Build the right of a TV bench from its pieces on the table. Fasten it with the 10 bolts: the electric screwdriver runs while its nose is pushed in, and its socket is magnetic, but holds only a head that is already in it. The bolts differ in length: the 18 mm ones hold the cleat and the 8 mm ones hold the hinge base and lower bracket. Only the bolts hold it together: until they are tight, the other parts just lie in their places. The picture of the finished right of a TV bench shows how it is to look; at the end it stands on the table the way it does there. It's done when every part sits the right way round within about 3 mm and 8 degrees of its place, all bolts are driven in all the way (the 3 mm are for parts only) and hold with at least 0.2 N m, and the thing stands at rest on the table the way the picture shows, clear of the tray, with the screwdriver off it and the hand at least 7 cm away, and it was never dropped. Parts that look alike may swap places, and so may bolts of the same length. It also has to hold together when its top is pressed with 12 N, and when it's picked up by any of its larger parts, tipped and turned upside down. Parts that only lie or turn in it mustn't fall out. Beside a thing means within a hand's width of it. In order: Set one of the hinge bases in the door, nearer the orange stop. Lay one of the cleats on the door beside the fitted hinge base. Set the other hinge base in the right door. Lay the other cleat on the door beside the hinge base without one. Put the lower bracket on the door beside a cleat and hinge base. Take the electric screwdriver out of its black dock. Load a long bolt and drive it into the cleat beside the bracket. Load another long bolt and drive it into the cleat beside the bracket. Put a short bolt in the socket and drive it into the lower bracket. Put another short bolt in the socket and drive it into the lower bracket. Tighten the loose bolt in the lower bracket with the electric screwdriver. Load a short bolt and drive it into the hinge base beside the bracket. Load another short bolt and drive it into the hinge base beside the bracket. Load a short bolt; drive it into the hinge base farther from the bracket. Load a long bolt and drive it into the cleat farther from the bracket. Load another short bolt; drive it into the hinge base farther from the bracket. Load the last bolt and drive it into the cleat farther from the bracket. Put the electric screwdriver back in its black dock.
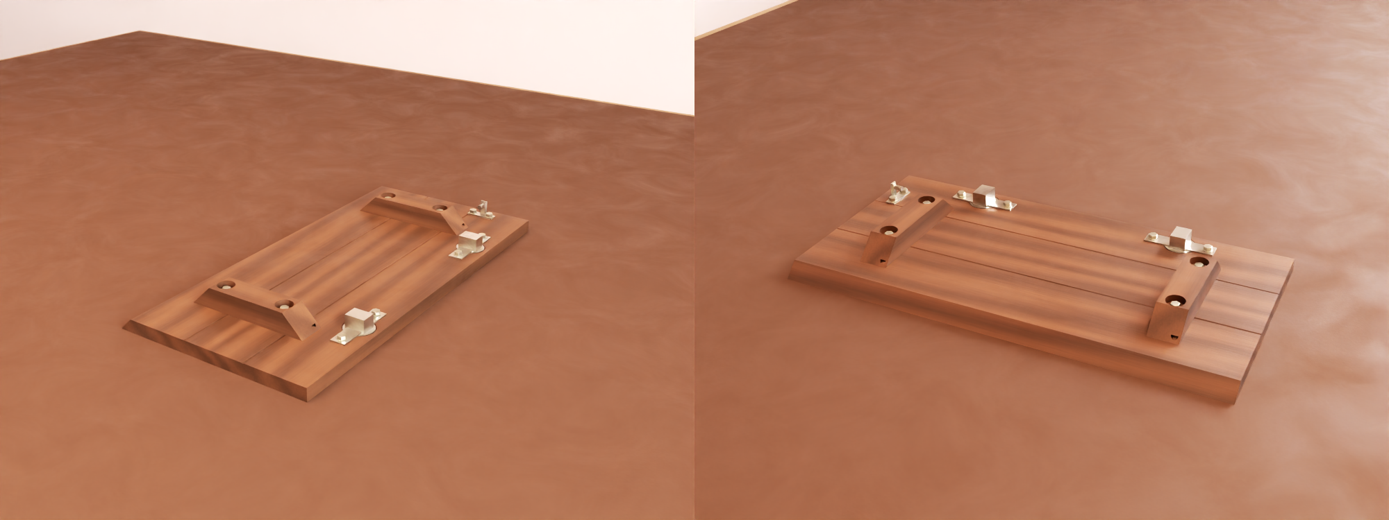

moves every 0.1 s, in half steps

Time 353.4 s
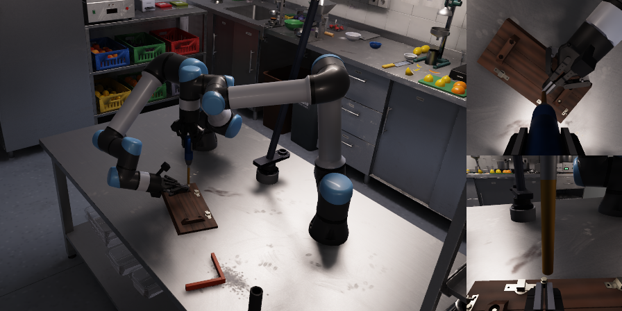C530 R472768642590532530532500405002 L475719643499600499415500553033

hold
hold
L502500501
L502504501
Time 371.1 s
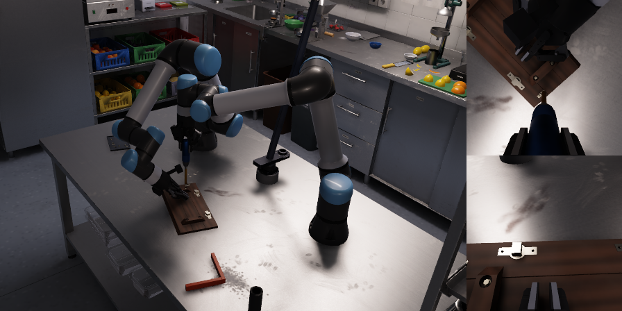C530 R472778642569569522531500405010 L470736667499600500408499538033

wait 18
L503498500
hold
hold
hold
L500500500
hold
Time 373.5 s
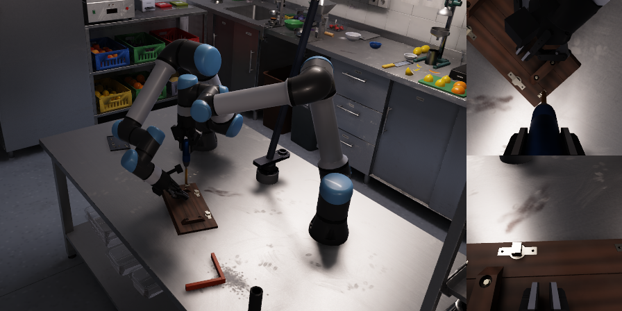C530 R472778642569569522531500405010 L471736667499600500408499538033

L500502500
L500502500
L500504500
hold
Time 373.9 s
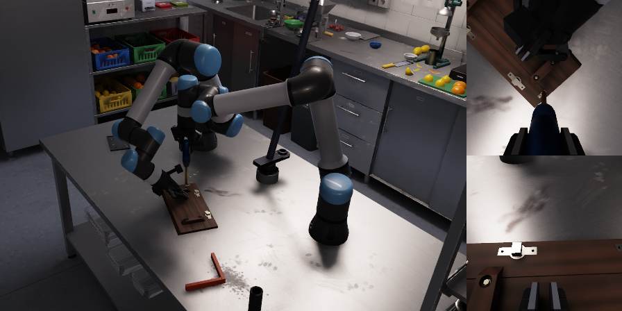C530 R472778642569569522531500405010 L471737667499600500408499538033

L500502500
L500502500
L500502500
L500502500
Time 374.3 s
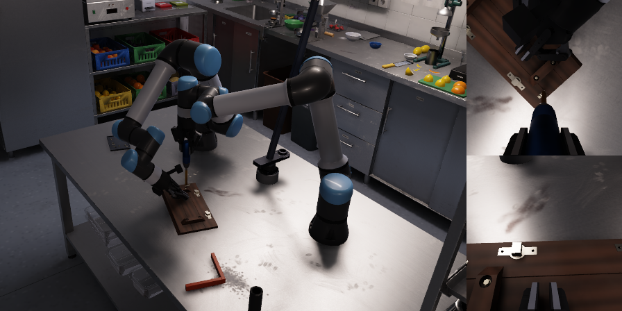C530 R472778642569569522531500405010 L471738667499600500408499538033

hold
L500502500
R500500500500500500500 L500498500
hold
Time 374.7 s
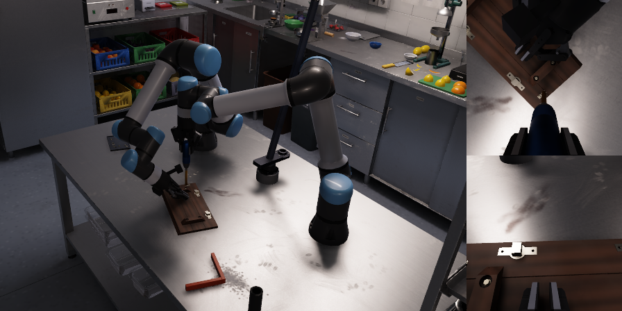C530 R472778642569569523531500405010 L471738667499600500408499538033

hold
hold
hold
hold
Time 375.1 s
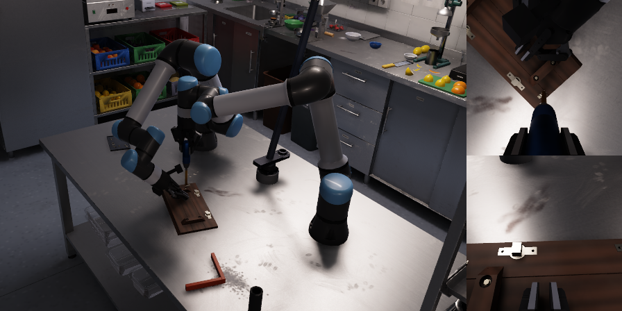C530 R472778642569569522531500405010 L471738667499600500408499538033

hold
hold
R500502500 L500502500
R500504500 L500508500
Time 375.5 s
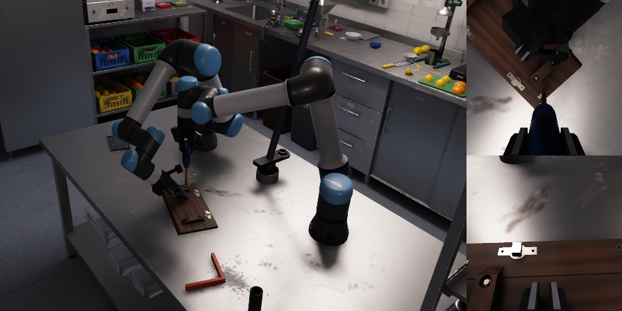C530 R472778642569569522531500405010 L471738667499600500408499538033

R500506500 L500512500
R500508500 L500512500
hold
hold
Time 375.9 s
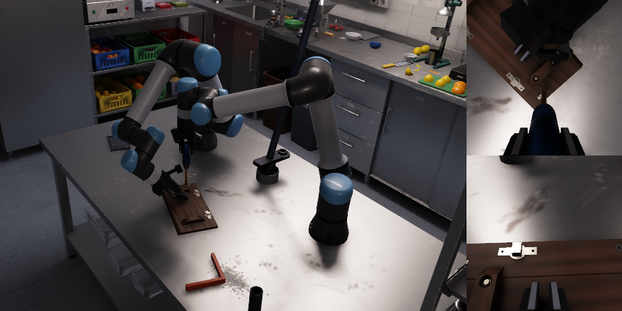C530 R472778642569568523531500405010 L471739667499600500408499538033

R500506500 L500510500
hold
hold
R500508500
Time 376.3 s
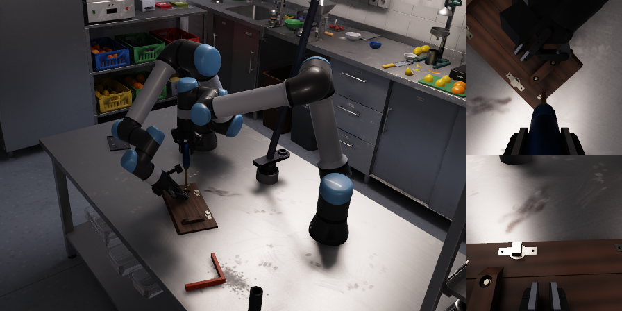C530 R472778642569568523531500405010 L471739667499600500408499538033

hold
L501510498
R500506500
L500510500
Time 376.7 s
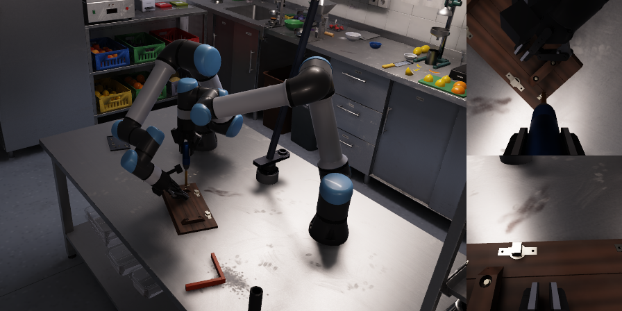C530 R472778642569568523531500405010 L471740667499600501408499538033

hold
R500508500
hold
hold
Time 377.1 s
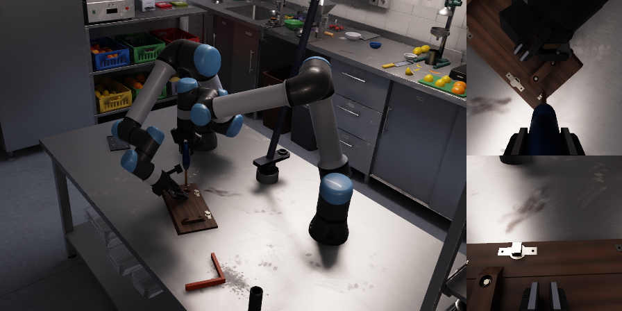C530 R472778642569568523531500405010 L471740667499600500408499538033

R500506500 L500510500
hold
hold
R500508500
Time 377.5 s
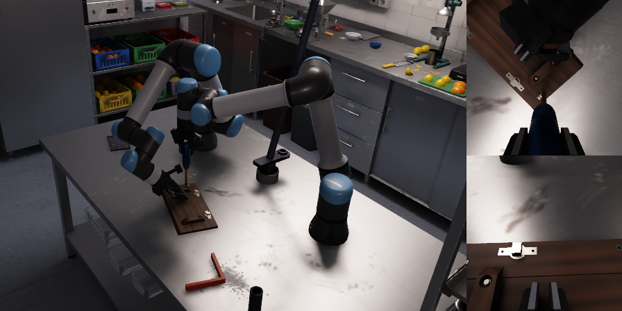C530 R472778642569568523531500405010 L471740667500600500407499538033

L503510500
hold
hold
R500506500 L500510500
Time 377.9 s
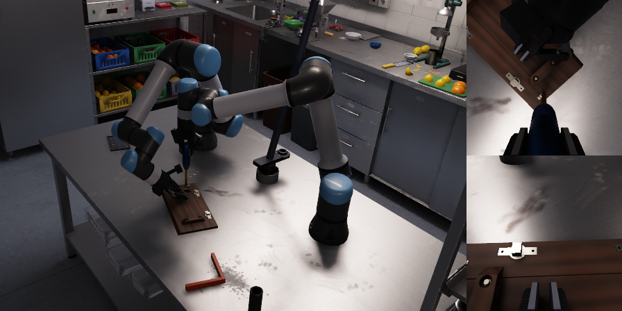C530 R472778642569568523531500405010 L471740667499600500408499538033

hold
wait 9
L500508500
L500502500
L500496500
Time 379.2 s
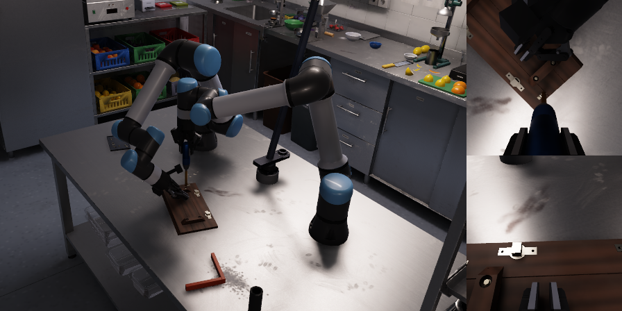C530 R472778642569568523531500405010 L471739667499600500408499538033

L500492500
L500488500
L500478500
L500472497
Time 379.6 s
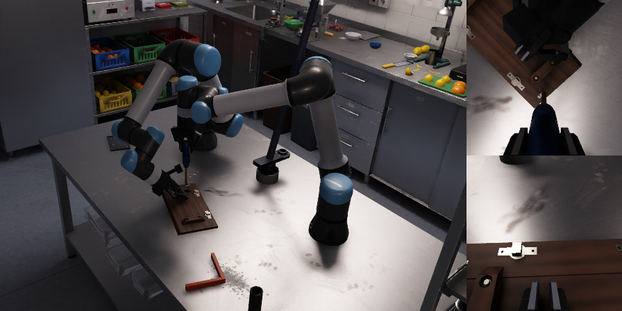C530 R472778642569568523531500405010 L471737667499600500408499538033

L498476496
L498482496
R500508500
L500496500
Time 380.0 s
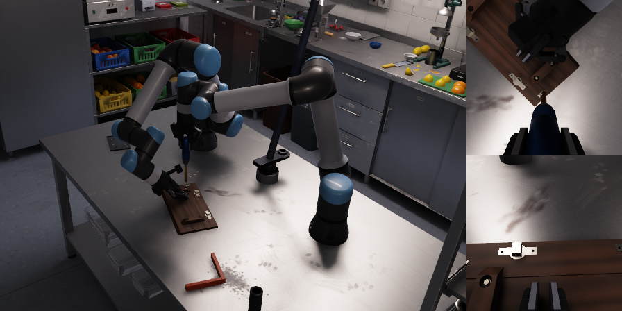C530 R472778642569568523531500405010 L470733666499600500408499538033

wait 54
R500506500
R500496500
R499482502
R487472518508510507500
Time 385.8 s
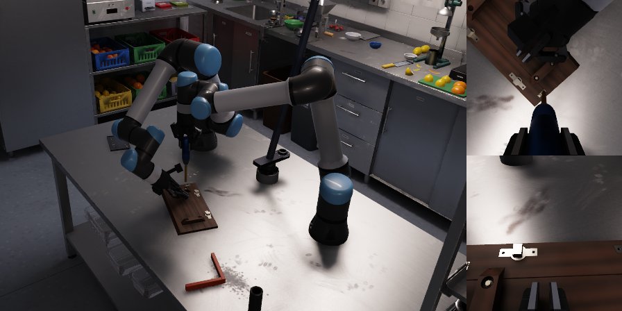C530 R472777642569568523531500405010 L470733666499600500408499538033

R467472538517520514500
R452478559526530519500
R442484571530538523505
R435486579533544526500 L497492497
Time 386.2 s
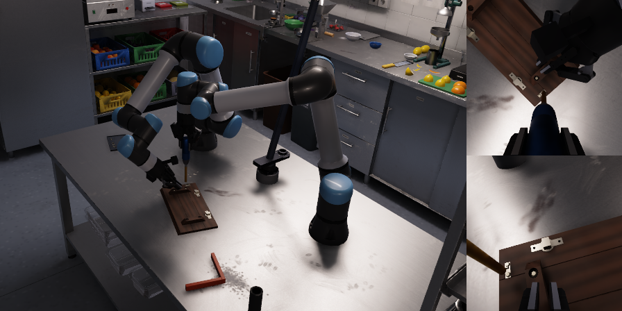C530 R464772651565573521513516402010 L470733666499600500408499538033

R434488580535544527500 L491486495
R434490583532544527500 L481472489
R435488582530546526500 L472460481497500500500
R435488582530548526500 L465450476
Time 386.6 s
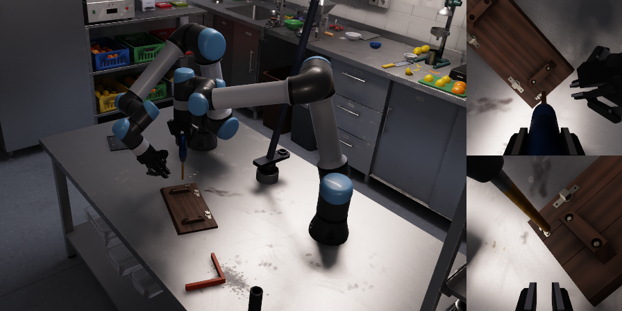C530 R447769671556581517469539413015 L467728663499600500408499538033

R437488580529546525500 L464452477
R434488583528548526500 L472462481
R435488582526550525500 L484476489
R435490579525550524500
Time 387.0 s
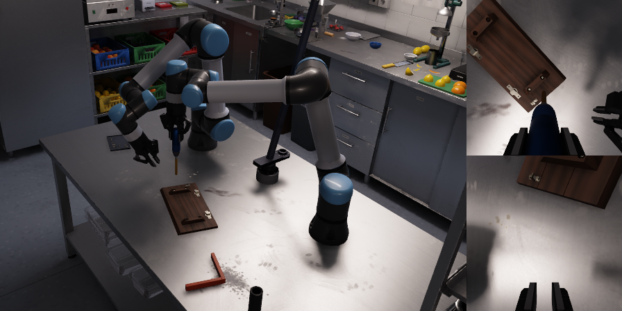C530 R435767686548587515438545436015 L461720660499600499408500538033

R433492582522552524500 L497494497
R434496580520552523500
R437498580520552523500 L500498500
R435500582520554523500
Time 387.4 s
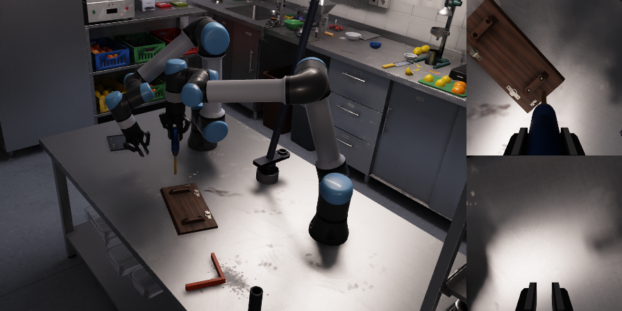C530 R419765706537592511410538479015 L460719659499600499408499538033

R434504580517554523500
R434510580516554521500
R433512582514556520500
R434512580512556520500
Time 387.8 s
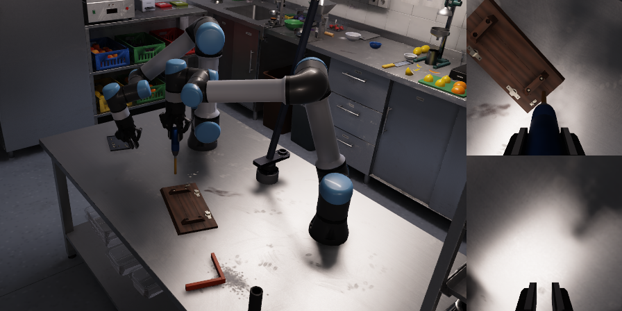C530 R406766722528596508405526517015 L460719659499600499408499538033

R435510579512556520500
R437510580510556519500
R435510582507558519500
R434510580504558520500
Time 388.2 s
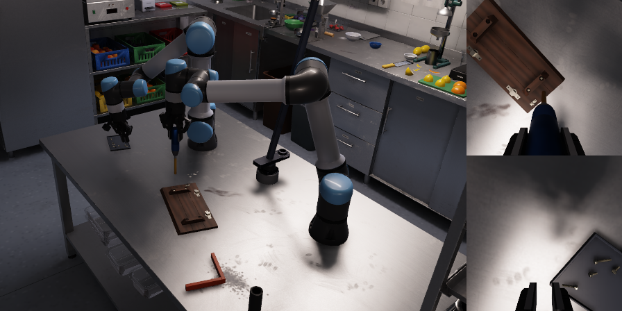C530 R390769741516599504422510562015 L460719659499600499408499538033

R433512582504558520500
R433512582503558518500
R434512580501558517500
R447518565500548513500
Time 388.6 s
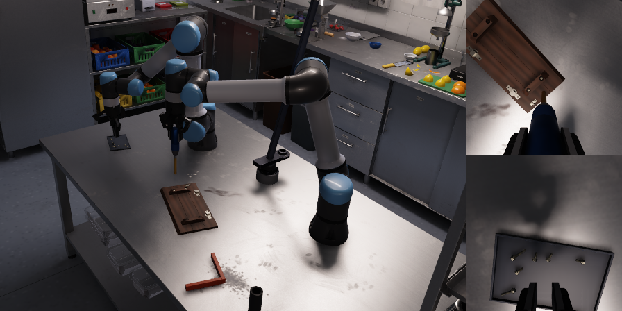C530 R378771756506600501450502587015 L460719659499600499408499538033

R464528545499534510500
R479528524500518506500
R491524508
R497514500
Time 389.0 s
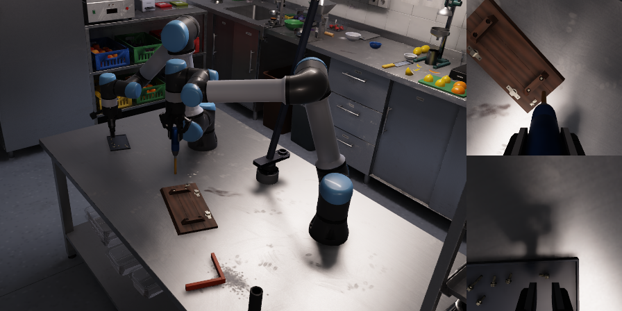C530 R371776765501600500470500596015 L460719659499600499408499538033

hold
hold
hold
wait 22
R500502500
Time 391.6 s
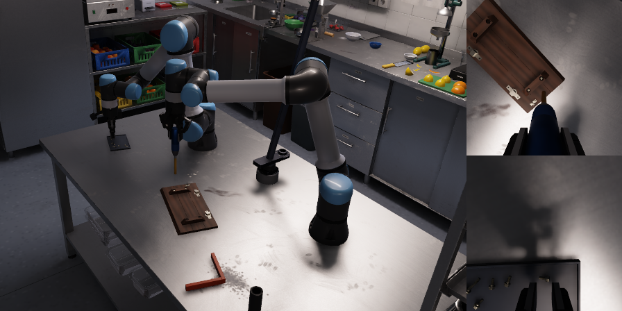C530 R371777765501600500470500595015 L460719659499600499408499538033

R500504500
R500504500
R500504500
R500506500
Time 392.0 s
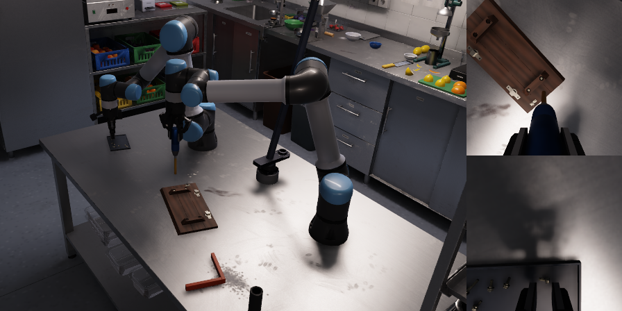C530 R371778765501600500470500595015 L460719659499600499408499538033

R500506500
R500506500
R500506500
R500506500
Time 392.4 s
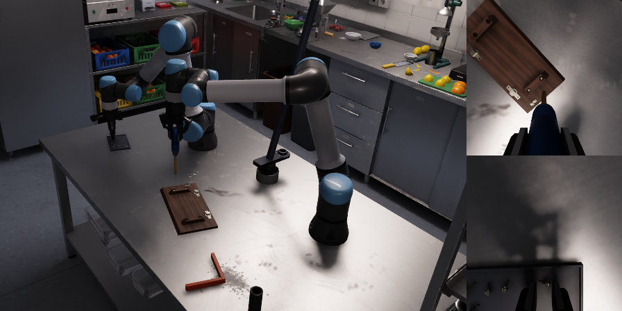C530 R371780765501600500470500595015 L460719659499600499408499538033

R500504500
hold
R500502500
R500504500
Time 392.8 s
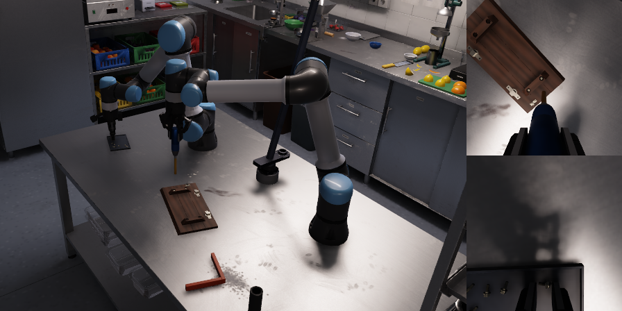C530 R371780765501600500470500595015 L460719659499600499408499538033

R500504500
R500500500
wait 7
R500500500500500500492
R500500500500500500492
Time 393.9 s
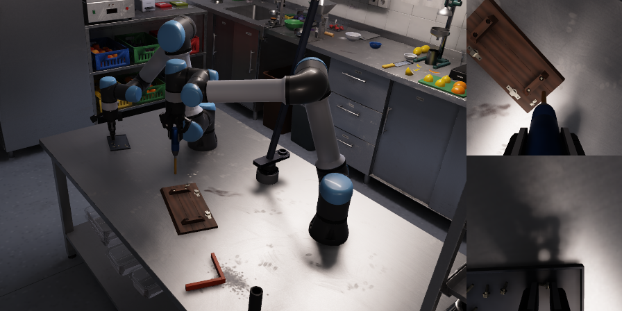C530 R371780765501600500470500595011 L460719659499600499408499538033

R500500500500500500489
hold
hold
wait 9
R506500500
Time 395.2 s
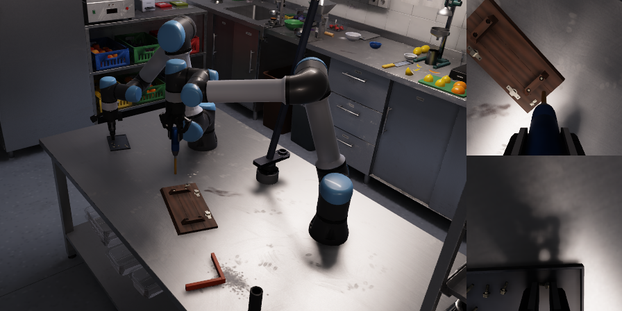C530 R371780765501600500470500595010 L460719659499600499408499538033

R511498499501500498500
R510498498
R504500498500500500514
R502502501500500500505
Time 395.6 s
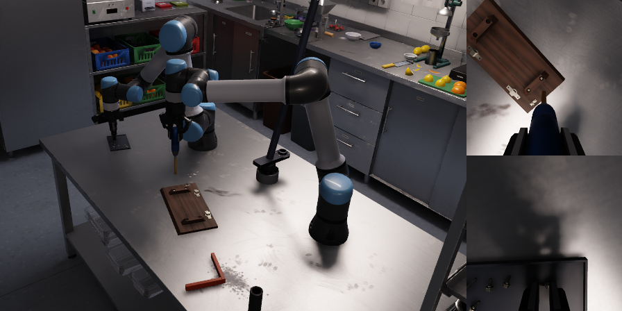C530 R373780764501600501470500595018 L460719659499600499408499538033

hold
R500500500
hold
R500498500
R500494500
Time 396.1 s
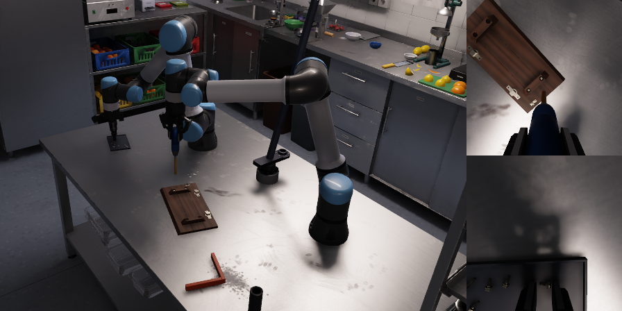C530 R373780765501600501470500595015 L460719659499600499408499538033

R500490500500498500500
R500486500500496500500
R498488499500486500500
R498494499500474500500
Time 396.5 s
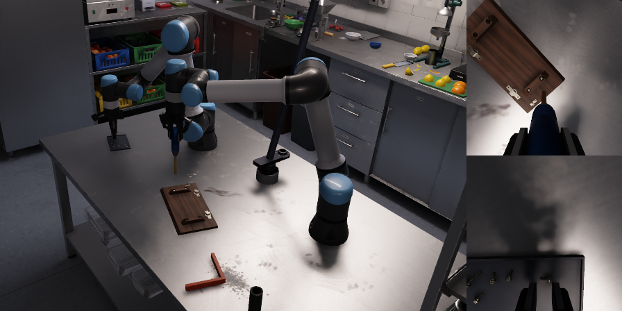C530 R372778764501600501465499594015 L460719659499600499408499538033

R500498500498468499500
R500500500498464499500
R500500500500462500500
R500500497500462500500
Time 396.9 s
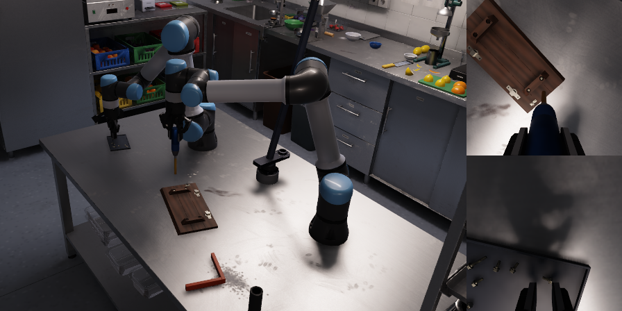C530 R372778764501600501444500583015 L460719659499600499408499538033

R500500497500462500500
R500500500500464500500
R500500500500464500500
R498500499500462500500
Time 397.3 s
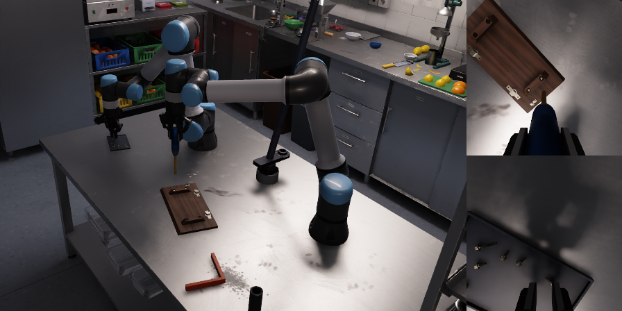C530 R372777764501600501421500562015 L460719659499600499408499538033

R498500499500462500500
R500500500500464500500
R500500500498464499500
R500500500498464499500
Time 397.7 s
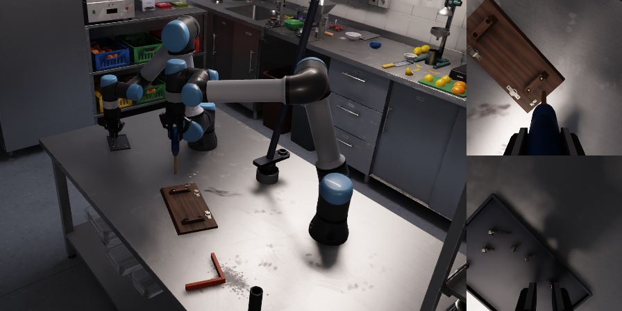C530 R372778764501600501408500540015 L460719659499600499408499538033

R500500500500462500500
R500500497500462500500
R500500497500464500500
R500500500500464500500
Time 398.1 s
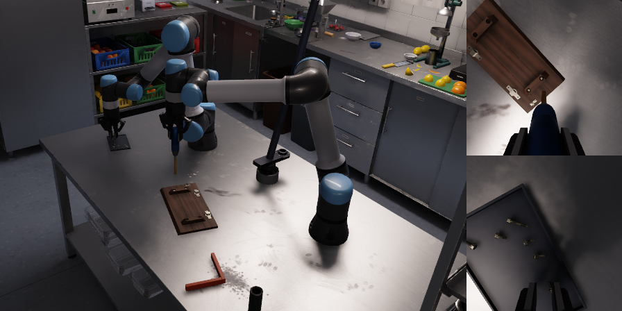C530 R372778764501600501400501509015 L460719659499600499408499538033

R500500500499462502500
R498500499499464502500
R498500499500464500500
R500500500500462500500
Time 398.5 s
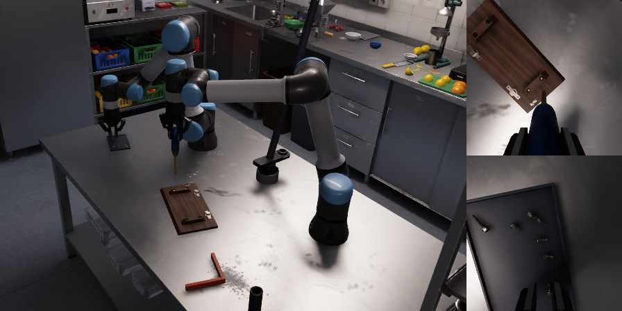C530 R372778763500600501402500481015 L460719659499600499408499538033

R500500500500462500500
R498500499500464500500
R500500497498464499500
R501500498498464499500
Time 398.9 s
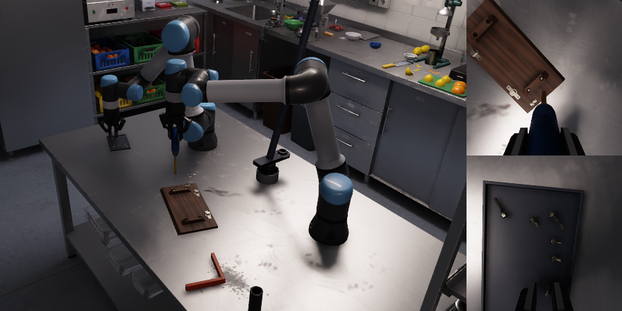C530 R372778763500600500411500454015 L460719659499600499408499538033

R500500500500462500500
R500500500500462500500
R498500499500464500500
R498498499500464500500
